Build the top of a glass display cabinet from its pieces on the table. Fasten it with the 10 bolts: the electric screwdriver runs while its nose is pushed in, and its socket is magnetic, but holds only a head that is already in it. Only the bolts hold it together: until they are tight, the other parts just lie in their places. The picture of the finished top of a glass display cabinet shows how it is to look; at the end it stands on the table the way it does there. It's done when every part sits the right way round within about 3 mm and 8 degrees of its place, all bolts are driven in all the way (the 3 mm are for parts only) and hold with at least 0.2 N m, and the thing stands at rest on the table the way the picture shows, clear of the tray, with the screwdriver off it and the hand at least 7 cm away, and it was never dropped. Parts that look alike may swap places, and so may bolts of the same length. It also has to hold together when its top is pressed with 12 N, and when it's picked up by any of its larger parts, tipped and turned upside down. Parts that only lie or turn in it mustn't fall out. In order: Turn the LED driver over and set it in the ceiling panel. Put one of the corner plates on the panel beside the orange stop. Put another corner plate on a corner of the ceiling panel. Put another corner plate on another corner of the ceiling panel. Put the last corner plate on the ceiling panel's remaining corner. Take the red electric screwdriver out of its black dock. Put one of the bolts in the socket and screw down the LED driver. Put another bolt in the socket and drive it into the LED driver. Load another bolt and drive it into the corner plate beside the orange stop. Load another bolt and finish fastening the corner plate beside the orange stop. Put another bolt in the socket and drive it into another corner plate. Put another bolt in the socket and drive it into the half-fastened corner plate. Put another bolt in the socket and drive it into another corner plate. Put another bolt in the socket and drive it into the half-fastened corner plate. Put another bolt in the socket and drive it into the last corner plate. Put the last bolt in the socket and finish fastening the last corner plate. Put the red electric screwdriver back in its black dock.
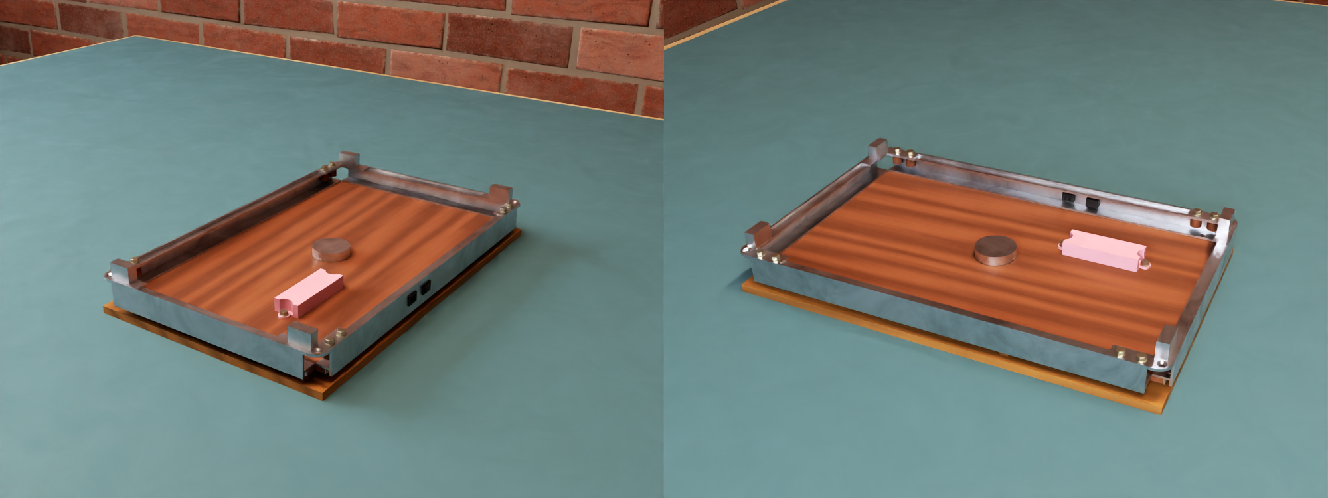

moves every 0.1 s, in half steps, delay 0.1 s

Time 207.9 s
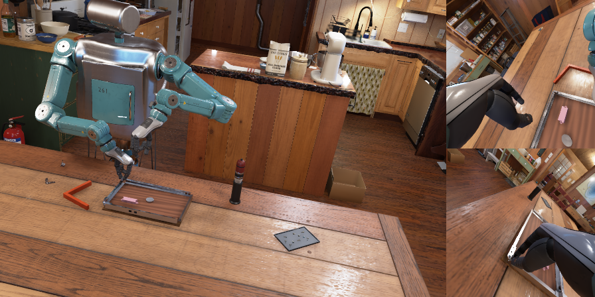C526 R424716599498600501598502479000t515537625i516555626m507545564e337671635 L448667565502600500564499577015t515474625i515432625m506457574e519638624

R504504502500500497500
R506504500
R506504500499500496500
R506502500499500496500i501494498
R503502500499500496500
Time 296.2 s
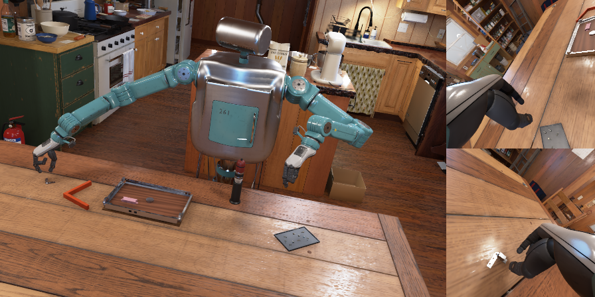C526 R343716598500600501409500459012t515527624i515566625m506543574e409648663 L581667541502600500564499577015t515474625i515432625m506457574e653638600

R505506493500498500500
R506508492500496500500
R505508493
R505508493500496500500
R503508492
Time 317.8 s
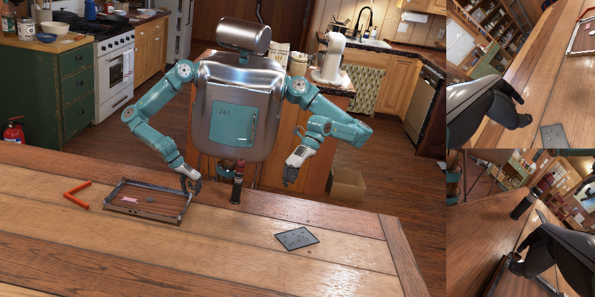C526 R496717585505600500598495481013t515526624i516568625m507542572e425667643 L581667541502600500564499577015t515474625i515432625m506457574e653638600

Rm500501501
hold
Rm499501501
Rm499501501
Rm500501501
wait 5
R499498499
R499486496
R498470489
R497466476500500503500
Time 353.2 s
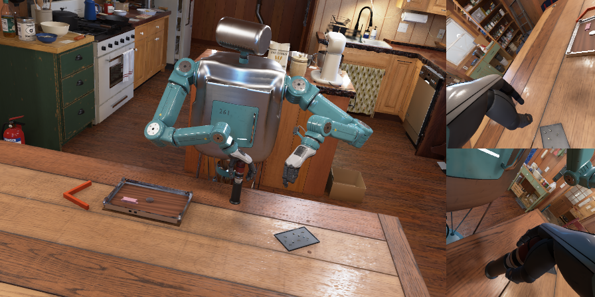C526 R544697593500600499600500510051t515514624i523580625m506580625e456669613 L581667541502600500564499577015t515474625i515432625m506457574e653638600

R500500500
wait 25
Rt500505500i500496500m500495500
R499500499t500510500i500490500m500490500
Rt500512500i500488500m500488500
Rt500504500i500488500m500488500
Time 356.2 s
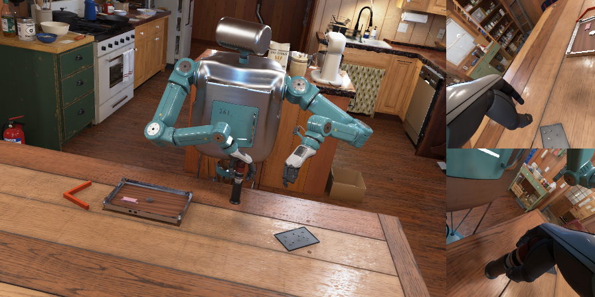C526 R544697593500600499600500510043t515518624i523576625m506576625e456669613 L581667541502600500564499577015t515474625i515432625m506457574e653638600

Ri500501500m500500499
Rt501510497i500500499m500499498
Rt502523494i499495498m499495497
Rt503532489i499487496m499488495
R501500501m499491496
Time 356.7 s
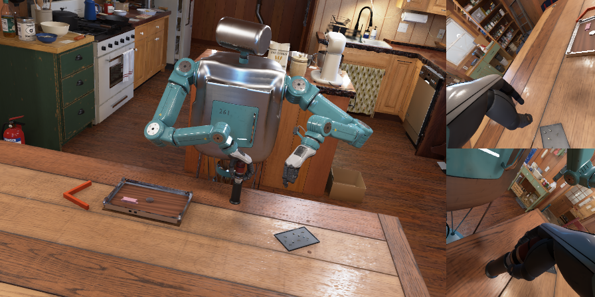C526 R544697592500600499600500510028t516523624i523567624m506566623e456668613 L581667541502600500564499577015t515474625i515432625m506457574e653638600

Rt503533488i499487496m500488496
R503498500
hold
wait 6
R503490500
R504472502
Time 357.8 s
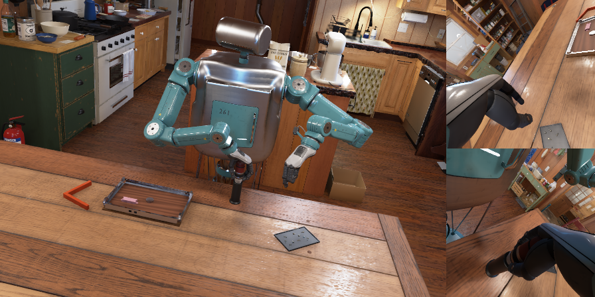C526 R544697592500600499600500510026t515524624i524566624m506565624e456668613 L581667541502600500564499577015t515474625i515432625m506457574e653638600

R504450502
R501438501
R500432500
R500428500
R501426501501500501500
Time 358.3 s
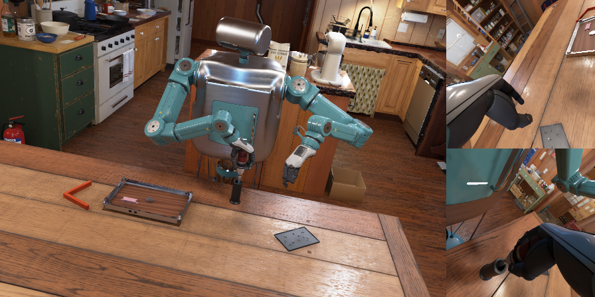C526 R544683593500600499600500510026t515524624i524566624m506565624e457664608 L581667541502600500564499577015t515474625i515432625m506457574e653638600

R501432501
R500440500i497487496
R500450500
R501460499
R501478499
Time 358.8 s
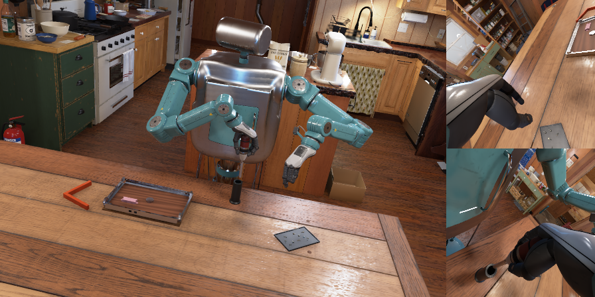C526 R544668593500600499600500510026t515524624i523566624m506565624e460657601 L581667541502600500564499577015t515474625i515432625m506457574e653638600

hold
hold
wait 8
Rm499488495
hold
hold
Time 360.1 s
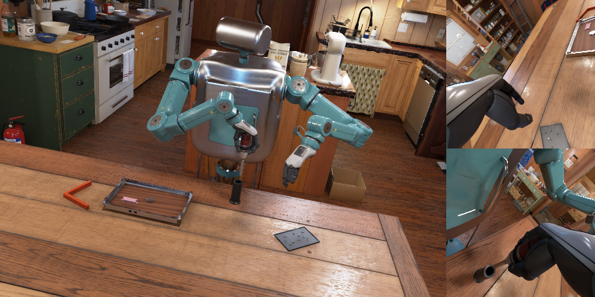C526 R544666593500600500600500510026t515524624i523566624m506565624e461655600 L581667541502600500564499577015t515474625i515432625m506457574e653638600

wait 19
Rt502532488
hold
Rm501487494
hold
hold
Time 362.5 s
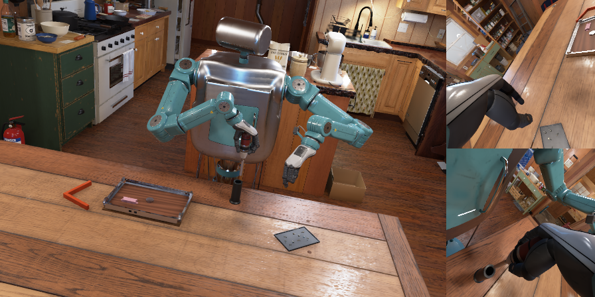C526 R544666593500600500600500510026t515524624i523566624m506565624e461655600 L581667541502600500564499577015t515474625i515432625m506457574e653638600

hold
hold
hold
Rt503532489
hold
hold
hold
Rt504532488
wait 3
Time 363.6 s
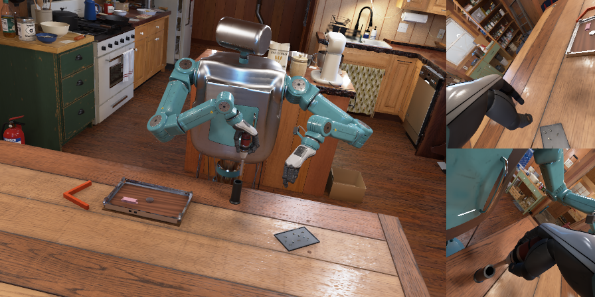C526 R544666593500600499600500510026t515524624i523566624m507565624e461655600 L581667541502600500564499577015t515474625i515432625m506457574e653638600

Rm499487494
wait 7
Lt500505501i500493502
Lt500518502i499479502
Lt500529500i500472500
Lt501530498i501471497
Lt500522497
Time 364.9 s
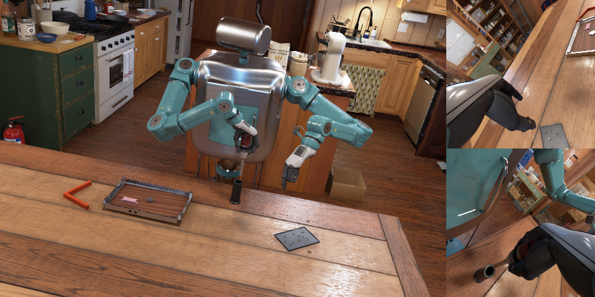C526 R544666593500600500600500510026t515524624i523566624m507565624e461655600 L581667541502600500564499577040t515490626i514413627m506457574e653638600

hold
hold
hold
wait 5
Ri499487497
hold
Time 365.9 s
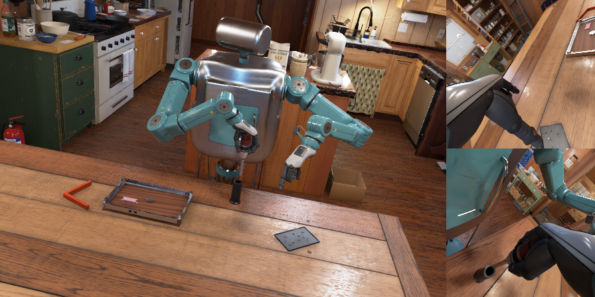C526 R544666593500600500600500510026t515524624i523566624m507565624e461655600 L581667541502600500564499577070t515512623i516396624m506457574e653638600

hold
Ri498487496
Rt504532488
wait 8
Rt504532488
hold
hold
hold
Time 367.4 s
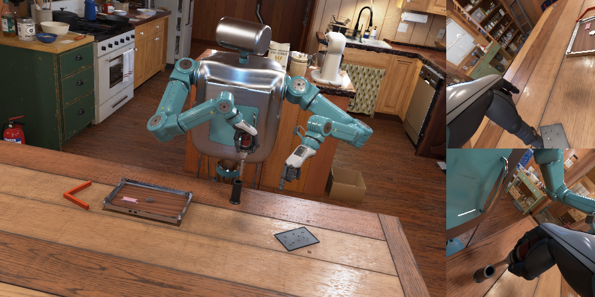C526 R544666593500600499600500510026t516524624i524566625m507565624e461655600 L581667541502600500564499577070t515512623i516396624m506457574e653638600

hold
hold
hold
hold
hold
Rt504532488
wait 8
R499496499500502500500 L501500499t500495501i499502500
R498484480500514500500 L515512492500484503500t500489501i499508501
R499466457500530500500 L532528479498466507500t500486501i500512501
R500450438499544501500e497452473 L548540470495450510500t500488497i500508500
R501444426499554501500e497440467 L558546466495440512500t500489491i500505498
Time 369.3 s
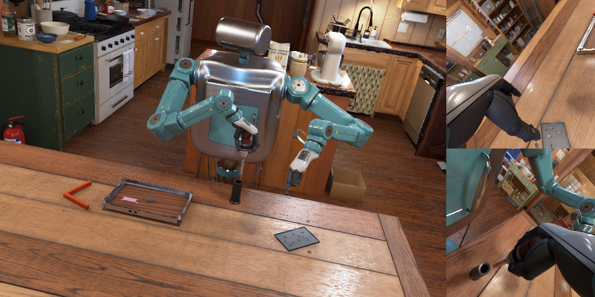C526 R544660585499600499600501490026t516524624i524566625m507565624e461650597 L587672537498600499546502589049t515497624i515409627m506457574e656639604

R500442419499558501500 L563550462495434512500t501487483i500506490
R501442418499558501500e514440471 L566556459495430512500i500510485
R503444422499554501500e510430472 L569556460494428514500t501490490i501510484
R502450431499550501500 L570556461494428514500t500489496i501510490
R500456441499544501500 L570554461495428512500t501490499i502510496
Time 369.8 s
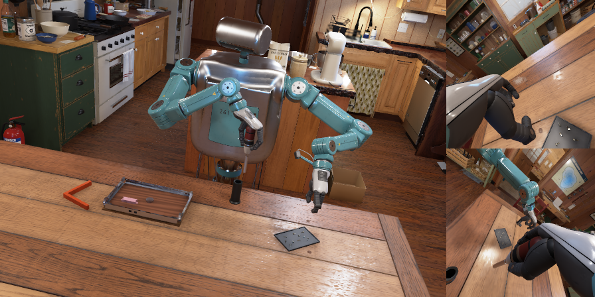C526 R544646564498600500582502443026t516524624i524566625m507565624e463634590 L604687526488599490484508598025t517480607i516423609m506457574e656644610

R501462450497536500500 L570554458495428512500t501490500i501509499
R500476470497522500500 L570556458494428514500i502511500
R499488490 L570558458495428512500i501511500
R499496499 L567556461495430512500t500497500i500505500
R500498500 L560554462495434512500t500497500i500502500
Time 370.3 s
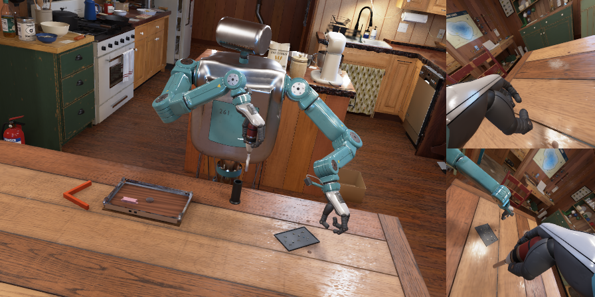C526 R544641557497600499571501430026t516524624i524566625m507565624e467629588 L621700516486597479432506573008t518470607i518438608m506457574e650654609

L554550465495438510500t500503499i501503499m500500499e451532469
L547544468497444508500t500502498i501506498m500500497
L541536474497452508500t500501498m500500497
L534528480498462507500m500500497
L520516490498476504500t500498500m500500497
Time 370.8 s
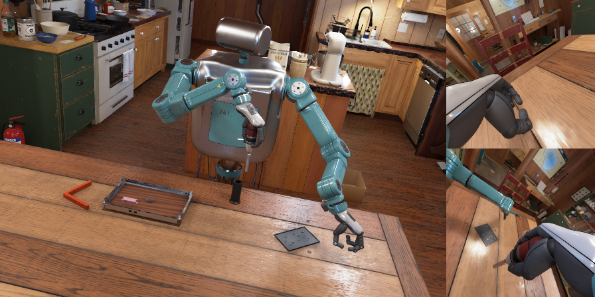C526 R544641557497600499571501430026t516524624i524566625m507565624e467629588 L635712507491595469404500528004t517470605i519443606m506457571e636662600

L507506496m500500497
Lt500498500m500500497
Lm500500497
hold
Lt500498501i499497502m500500507
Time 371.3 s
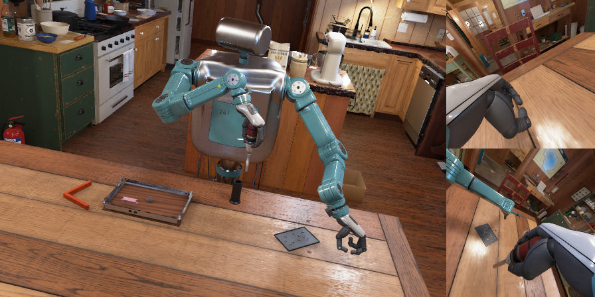C526 R544641557497600499571501430026t516524624i524566625m507565624e467629588 L636713506492594468403499523002t518467605i519444606m506457566e634663599

B498497500
Lt500499501 B493488500
Li500499500 B487476500
B480465500
B475456500
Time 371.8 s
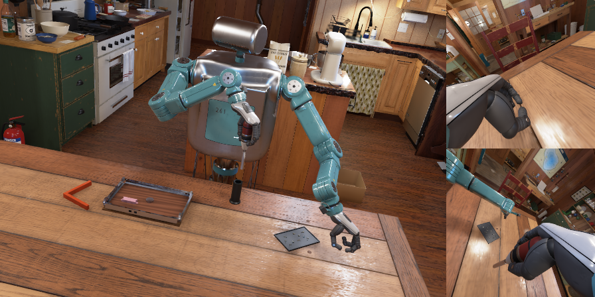C526 R538641562497600499571501430026t516524624i524566625m507565624e462629592 L630713511491594468403499524002t517466606i518440608m506457573e630663603

Lm500500501 B472451500
B470449500
B471450500
B474455500
B479463500
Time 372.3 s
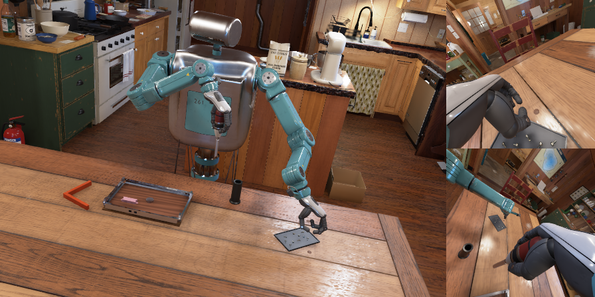C526 R511641584498600499571501430026t516524624i524566625m507565624e434629615 L603712533492594468403500524002t517466606i518440608m506457574e602663626

B485473500
L503502497 B492486500
hold
hold
hold
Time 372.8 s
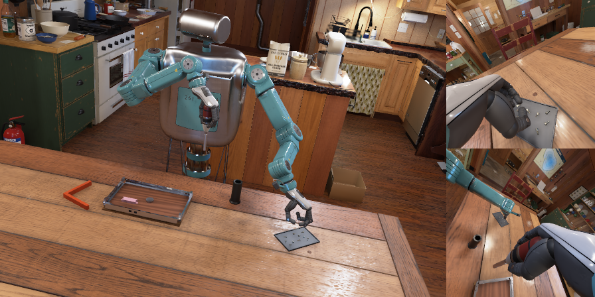C526 R505641589498600499571501430026t516524624i524566625m507565624e427629620 L597713538492594468403499524002t517466606i518440608m506457574e595663632

hold
hold
hold
hold
hold
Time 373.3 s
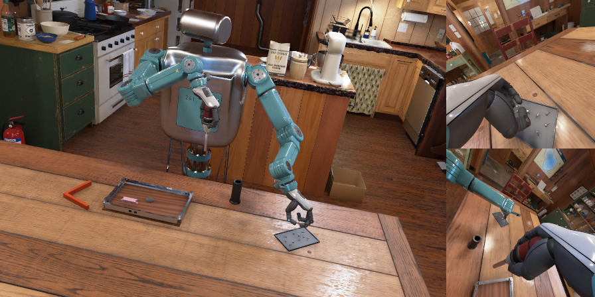C526 R505641589497600499571501430026t516524624i524566625m507565624e427629620 L597713538492594468403499524002t517466606i518440608m506457574e595663631

hold
hold
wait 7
L500504500
L496522501
L491542502
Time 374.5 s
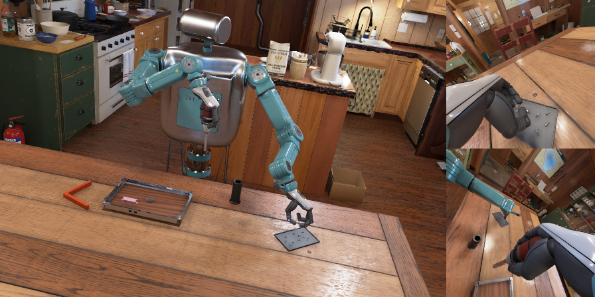C526 R505641589497600499571501430026t516524624i524566625m507565624e427629620 L597713538492594468403499524002t517466606i518440608m506457574e595663632

L491550502
L493542501
L496524501
L500508500
hold
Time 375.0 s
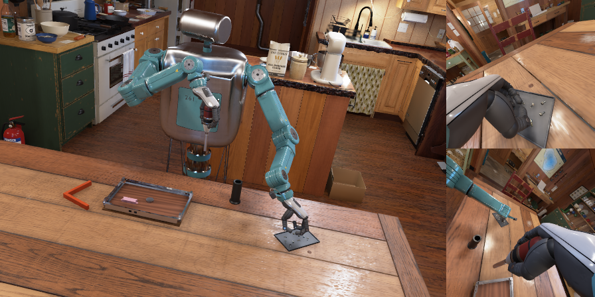C526 R505641589497600499571501430026t516524624i524566625m507565624e427629620 L595723538492594468403499524002t517466606i518440608m506457574e591666631

hold
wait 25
Ri497486496
hold
hold
hold
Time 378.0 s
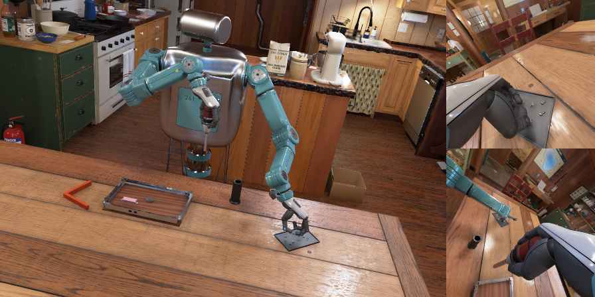C526 R505641589497600499571501430026t516524624i523566625m507565624e427629620 L595723538492594468403499524002t517466606i518440608m506457574e591666631

hold
hold
hold
hold
hold
hold
hold
Rt503532489
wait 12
L499490501501504499500
L494470503501510499500
L489456502506524500500
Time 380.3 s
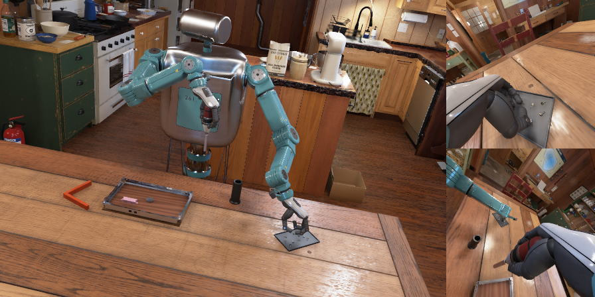C526 R505641589497600499571501430026t516525624i523566625m507565624e427629620 L595721539491595469403500526002t517466606i518440608m506457574e591666632

L480454505508542500500
L471460507513560502500
Rt502531489i499486496 L464466511514574504500e554460515
L457470512514584506500
L450472513512588508500
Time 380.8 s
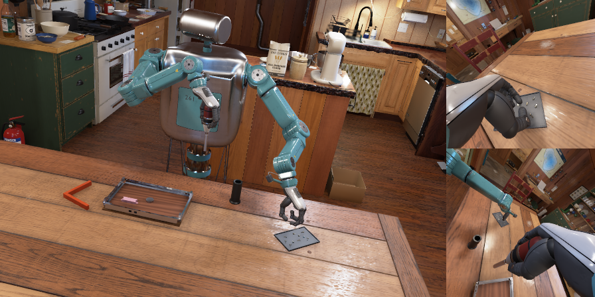C526 R505641589498600499571501430026t516525624i523566625m507565624e427629620 L587711541479597486427494568002t517466606i518440608m506457574e602659635

Rm499486494 L445474514512588511500
L443476517509588513500
L440478520508586515500
L437484522505586514500
L432488526503588516500
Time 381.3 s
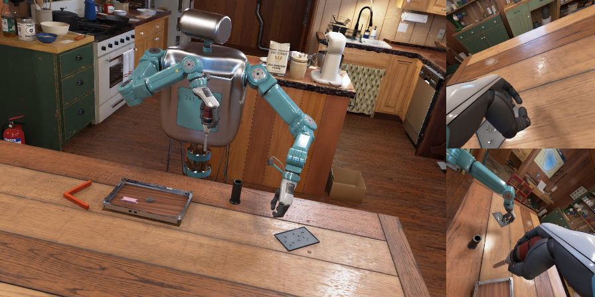C526 R505641589497600499571501430026t516525624i524566625m506565624e427629620 L570705548471594519506482598002t517466606i518440608m506457574e607651633

L426494529502588517500
L423500532499588517500
Rm499487494 L419506536496586514500
L419514541495584512500
L418522547494580511500
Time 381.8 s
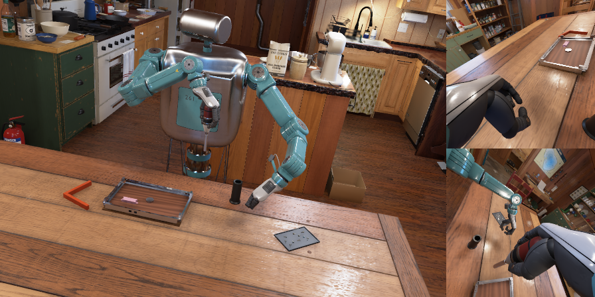C526 R505641589497600499571501430026t515525624i524566625m505565624e427629620 L551705558482591538576489564002t517466606i518440608m506457574e594654622

L418528547492576510500
L420532548491570508500
L425532546491562508500
L436532542491552505500
L447530537491542502500
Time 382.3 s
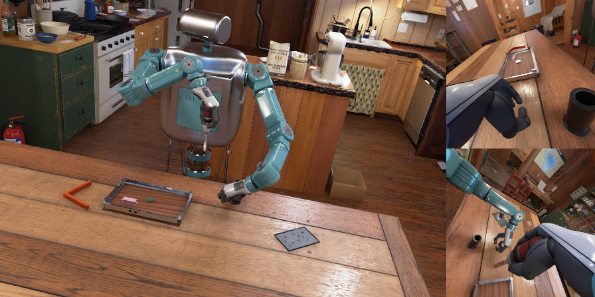C526 R505641589497600499571501430026t515525624i524566625m505565624e427629620 L532713570498593537600498510002t517466606i518440608m506457574e579658617

L457528530494536503500
L469518520496524501500
L484508509
L497502503500502500500
hold
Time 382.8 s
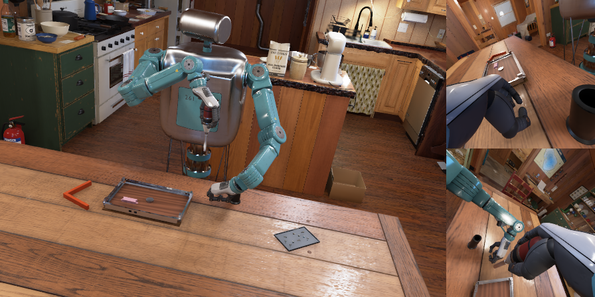C526 R505641589497600499571501430026t515525624i524566625m505565624e427629620 L525718575504594533600499491002t517466606i518440608m506457574e573659616

L500500500
hold
B500501500
B502507500
B505516500
B508526500
B510535500
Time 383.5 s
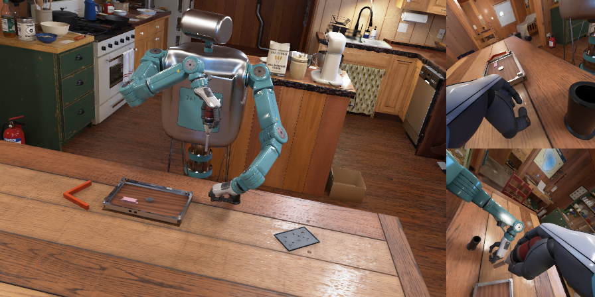C526 R507641588498600499571501430026t515525624i524566625m505565624e430629619 L528717573504594533600499491002t517466606i518440608m506457574e576659614

B512543500
B515550500
B517556500
Ri498486495 B518560500
B518562500
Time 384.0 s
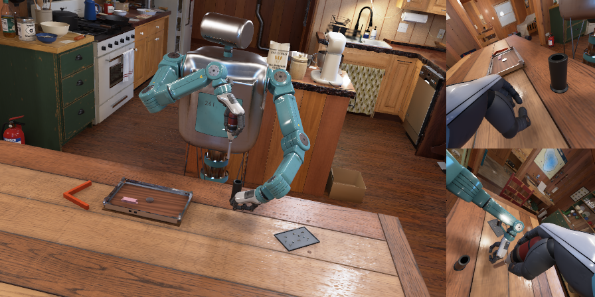C526 R534641575498600499571501430026t515525624i524566625m505565624e460629604 L555718560504594534600499492002t517466606i518440608m506457574e606659600

B518563500
B518562500
B518560499
B517557499
B515552500
